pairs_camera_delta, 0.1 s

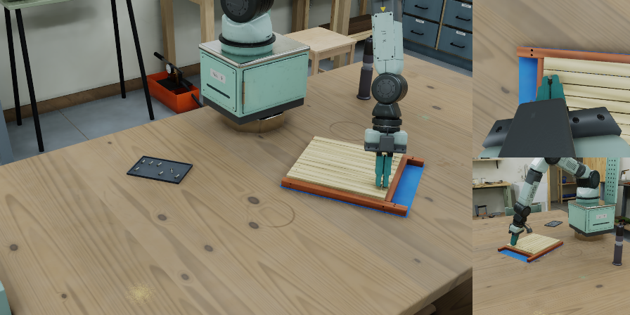R 353 56 1366, -4 98 17, -98 -7 16, 6. Camera 778, 0 -87 -50

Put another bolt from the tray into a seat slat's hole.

position x=+0 y=+1 z=+1 rotation rx=+0.0 ry=+0.0 rz=+0.0 grip=+15
